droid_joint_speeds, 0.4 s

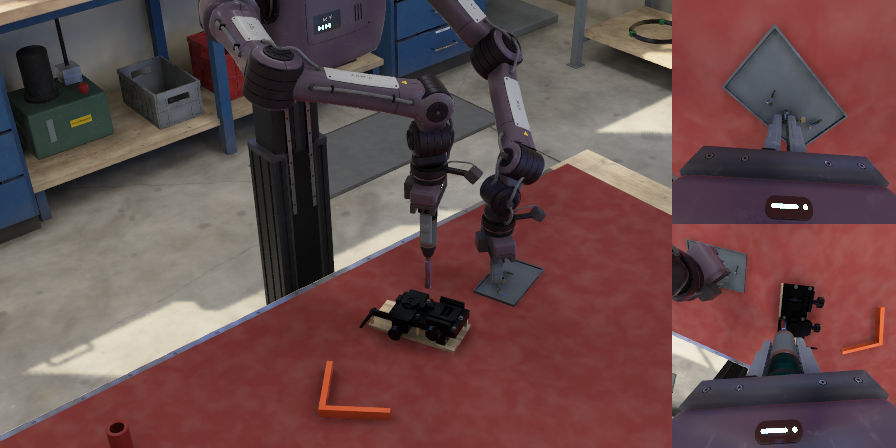R joints 85 19 -104 86 -73 -4 -59, 481 -60 222, 0 0 -100, 58 -81 0, 34. L joints 43 20 -70 56 -61 -34 -11, 481 133 17, 0 0 -100, 87 -50 1, 7. Torso joints 877. Base. Camera 1619 -1061 1263, -68 47 -56, 59 80 -5

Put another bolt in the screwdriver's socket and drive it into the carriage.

[0.00, 0.00, 0.00, 0.01, 0.00, 0.00, 0.00, 1.00, 0.00, -0.01, 0.00, -0.02, 0.00, 0.00, -0.01, 1.00, 0.000, 0.000, 0.000, 0.000]
